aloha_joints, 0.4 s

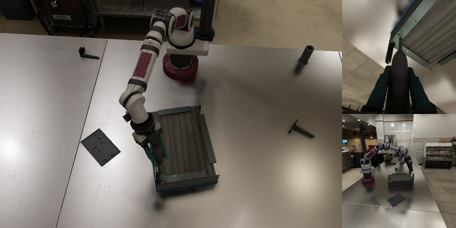R joints 12 49 54 2 77 -88, 584 -35 212, 29 31 -90, -72 69 1, 32. Camera 981 36 1108, -54 -5 -84, -8 100 0
[0.213, 0.851, 0.946, 0.036, 1.348, -1.531, 0.41]

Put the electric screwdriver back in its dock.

[0.209, 0.845, 0.927, 0.017, 1.374, -1.525, 0.00]
